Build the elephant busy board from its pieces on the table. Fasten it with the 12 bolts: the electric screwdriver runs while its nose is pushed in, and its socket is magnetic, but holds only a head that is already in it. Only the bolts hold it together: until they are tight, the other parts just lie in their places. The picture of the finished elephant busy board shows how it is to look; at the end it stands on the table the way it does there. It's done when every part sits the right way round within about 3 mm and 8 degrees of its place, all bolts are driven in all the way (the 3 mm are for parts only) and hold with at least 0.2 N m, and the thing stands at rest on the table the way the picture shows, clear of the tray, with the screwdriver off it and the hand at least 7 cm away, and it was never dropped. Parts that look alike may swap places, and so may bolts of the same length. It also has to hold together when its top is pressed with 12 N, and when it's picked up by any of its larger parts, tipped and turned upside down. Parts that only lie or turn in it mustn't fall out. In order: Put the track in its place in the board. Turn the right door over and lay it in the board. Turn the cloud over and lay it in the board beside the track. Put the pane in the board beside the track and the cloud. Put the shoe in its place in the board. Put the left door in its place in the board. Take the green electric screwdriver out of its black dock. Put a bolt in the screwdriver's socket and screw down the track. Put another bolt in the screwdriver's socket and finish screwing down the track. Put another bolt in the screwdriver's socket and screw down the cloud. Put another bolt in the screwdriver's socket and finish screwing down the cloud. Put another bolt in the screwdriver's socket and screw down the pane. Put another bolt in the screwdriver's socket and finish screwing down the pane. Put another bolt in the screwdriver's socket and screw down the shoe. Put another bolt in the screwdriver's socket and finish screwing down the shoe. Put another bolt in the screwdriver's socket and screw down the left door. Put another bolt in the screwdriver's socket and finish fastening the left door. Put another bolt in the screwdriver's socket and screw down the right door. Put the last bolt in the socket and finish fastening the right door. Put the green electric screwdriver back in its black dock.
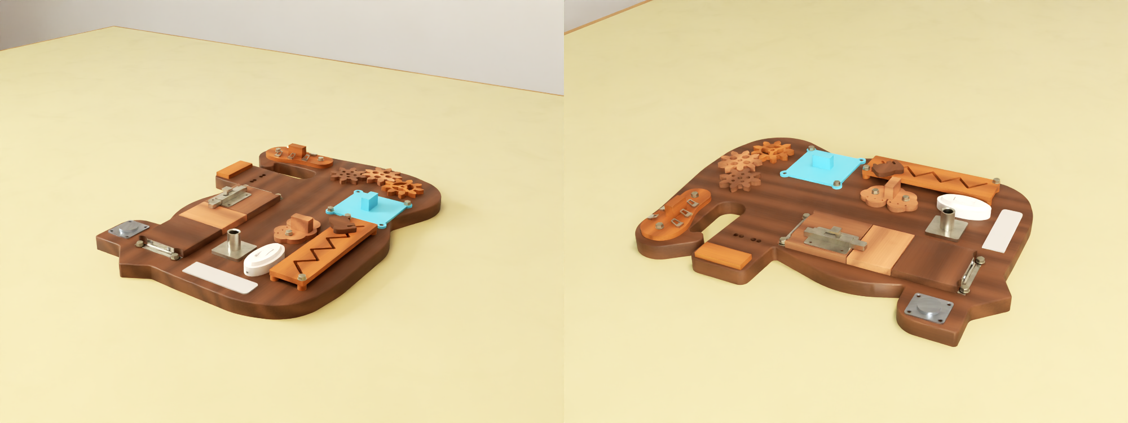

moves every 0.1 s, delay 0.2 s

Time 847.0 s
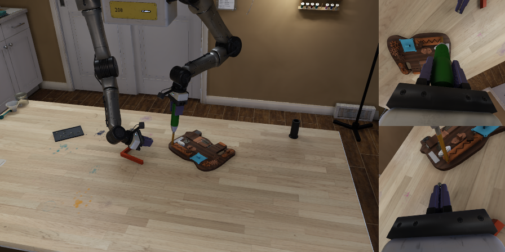C533 R452746598580548535532515406002e401664636 L483707604487599492450500587037e547647663

hold
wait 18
L499500499499501501500
L499500499499506500500
L499500499498512500500
L499501499498514500500
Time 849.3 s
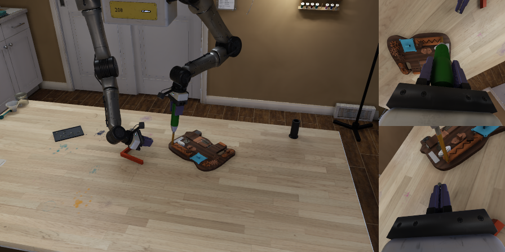C533 R452746598580548535532515406002e401664636 L483707604487599492451501587037e548647662

L500500500498512500500
L499499500499507500500
hold
hold
hold
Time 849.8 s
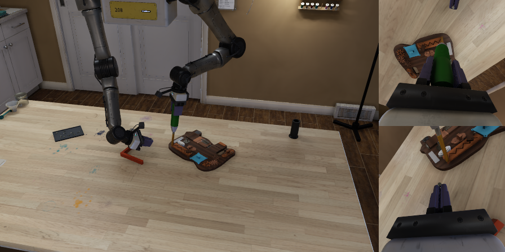C533 R452746598580548535532515406002e401664636 L483708604488599492468503595037e551647658

hold
hold
hold
hold
hold
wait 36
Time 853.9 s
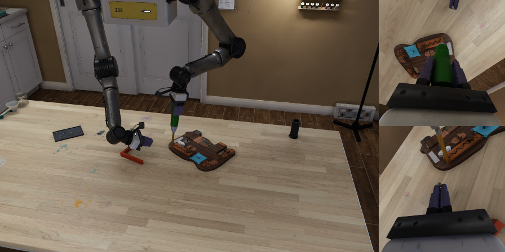C533 R452746598580548535532515406002e401664636 L483708604488599492468503595037e551647658

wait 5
L497499498501500499500
L495499496502500498500
L494499496502500497500
L494500497502501497500
L494500497502500496500
L495501497502500496500
